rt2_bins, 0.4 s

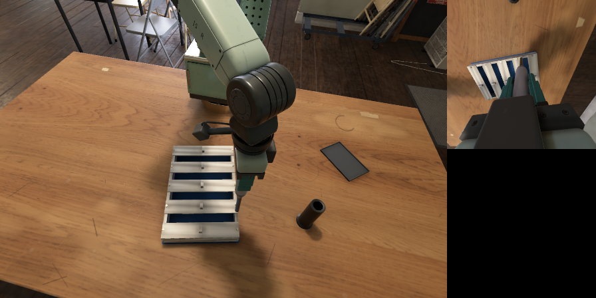R 519 155 229, 1 0 -100, 97 25 1, 30. Camera 777 154 651, -61 -11 -79, -22 97 4

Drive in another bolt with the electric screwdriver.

0 117 124 125 128 128 128 255
